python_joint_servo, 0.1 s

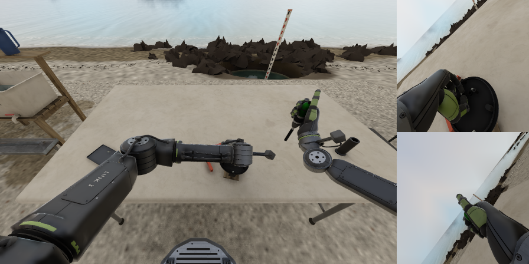R joints 27 72 -47 113 123 48 29, 553 -345 302, 81 54 20, 51 -84 22, 0, tips 68 94 80, 22 47 83, 6 36 71, -12 35 71, -28 43 74. L joints 70 -7 -94 81 29 -84 90, 474 -154 57, 7 -1 -100, -100 6 -7, 1, tips 18 -34 106, 19 -56 108, 7 -45 65, -10 -42 58, -22 -41 52. Torso joints 382. Base. Head 0 45. Camera 104 -3 594, 71 0 -71, 0 -100 0
right.servo_j([0.465, 1.261, -0.819, 1.979, 2.149, 0.844, 0.502])
right.gripper.move(0.000)
right.move_thumb(0.068, 0.094, 0.080)
right.move_index(0.022, 0.047, 0.083)
right.move_middle(0.006, 0.036, 0.071)
right.move_ring(-0.012, 0.035, 0.071)
right.move_little(-0.028, 0.043, 0.074)
left.servo_j([1.222, -0.118, -1.634, 1.420, 0.504, -1.468, 1.566])
left.gripper.move(0.001)
left.move_thumb(0.018, -0.034, 0.106)
left.move_index(0.019, -0.056, 0.108)
left.move_middle(0.007, -0.045, 0.065)
left.move_ring(-0.010, -0.042, 0.058)
left.move_little(-0.022, -0.041, 0.052)
torso.move(0.382)
base.move(0.000, 0.000, 0.000)
head.move(0.001, 0.786)

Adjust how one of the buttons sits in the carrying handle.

right.servo_j([0.466, 1.264, -0.819, 1.981, 2.154, 0.842, 0.497])
right.move_thumb(0.064, 0.096, 0.080)
right.move_index(0.022, 0.047, 0.081)
right.move_middle(0.005, 0.038, 0.070)
right.move_ring(-0.012, 0.036, 0.068)
right.move_little(-0.028, 0.043, 0.072)
left.servo_j([1.221, -0.119, -1.633, 1.417, 0.508, -1.464, 1.561])
left.gripper.move(0.000)
left.move_thumb(0.018, -0.037, 0.105)
left.move_index(0.020, -0.051, 0.106)
left.move_middle(0.007, -0.044, 0.065)
left.move_little(-0.021, -0.041, 0.053)
